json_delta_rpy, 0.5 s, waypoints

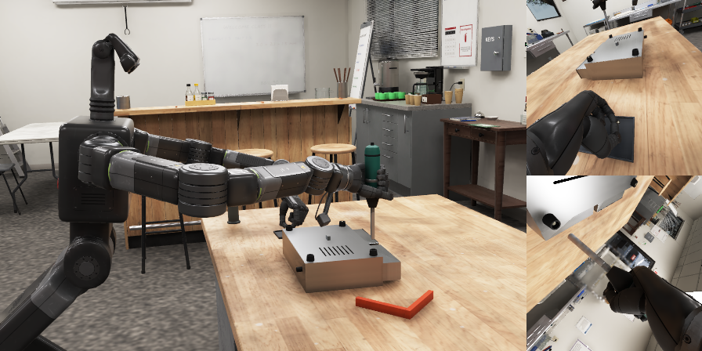R 735 -304 1003, 93 -35 -9, 33 93 -19, 0, tips 37 65 102, 19 34 73, 5 32 73, -8 28 70, -20 27 69. L 565 183 779, -29 -25 -93, -49 87 -8, 0, tips 18 -40 106, 19 -52 108, 7 -44 63, -10 -43 56, -22 -42 51. Base. Camera 179 -1571 1303, 17 97 -19, 98 -18 -4

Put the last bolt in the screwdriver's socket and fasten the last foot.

{"right": {"position": {"x": -11.0, "y": 59.6, "z": 34.9}, "rotation": {"roll": 9.2, "pitch": 7.2, "yaw": -4.2}, "thumb": {"thumb_x": -3.0, "thumb_y": 7.8, "thumb_z": -5.2}, "index": {"index_x": 2.2, "index_y": 11.0, "index_z": -20.0}, "middle": {"middle_x": 1.0, "middle_y": 12.0, "middle_z": -18.0}, "ring": {"ring_x": -1.9, "ring_y": 14.0, "ring_z": -20.8}, "little": {"little_x": -2.3, "little_y": 13.9, "little_z": -22.0}}, "left": {"position": {"x": 4.7, "y": 16.6, "z": 37.4}, "rotation": {"roll": 0.4, "pitch": 0.8, "yaw": 8.3}, "thumb": {"thumb_x": 3.0, "thumb_y": -19.1, "thumb_z": -14.1}, "index": {"index_x": 4.0, "index_y": 16.9, "index_z": -12.5}, "middle": {"middle_x": 0.0, "middle_y": 0.0, "middle_z": -0.1}, "ring": {"ring_x": 0.3, "ring_y": 0.7, "ring_z": 0.6}, "little": {"little_x": 0.3, "little_y": 0.0, "little_z": -0.1}}, "base": {"forward": -0.1, "left": 0.2, "turn_left": 0.0}}
